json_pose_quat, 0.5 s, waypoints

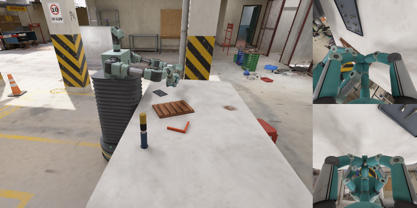R 526 167 83, 18 55 -82, -70 66 29, 10, tips 0 -14 132, 11 6 132, -11 7 132. L 527 169 73, -23 -72 -66, 20 62 -76, 0, tips 0 8 131, 7 -3 131, -7 -3 131. Base. Camera 585 -1430 702, -13 88 -47, 99 14 0
{"right": {"position": [0.526, 0.167, 0.083], "rotation": [0.188, -0.341, 0.891, 0.234], "gripper": 0.010, "thumb": [0.000, -0.014, 0.132], "index": [0.011, 0.006, 0.132], "middle": [-0.011, 0.007, 0.132]}, "left": {"position": [0.527, 0.169, 0.073], "rotation": [0.062, -0.141, -0.899, 0.411], "gripper": 0.000, "thumb": [0.000, 0.008, 0.131], "index": [0.007, -0.003, 0.131], "middle": [-0.007, -0.003, 0.131]}, "base": [0.000, 0.000, 0.000]}

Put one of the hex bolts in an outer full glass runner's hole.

{"right": {"position": [0.526, 0.168, 0.083], "gripper": 0.000, "thumb": [0.000, -0.007, 0.128], "index": [0.004, 0.002, 0.127], "middle": [-0.004, 0.003, 0.127]}, "left": {"position": [0.527, 0.168, 0.073], "rotation": [0.062, -0.141, -0.899, 0.410], "thumb": [0.000, 0.006, 0.130], "index": [0.004, -0.003, 0.130], "middle": [-0.004, -0.003, 0.130]}}
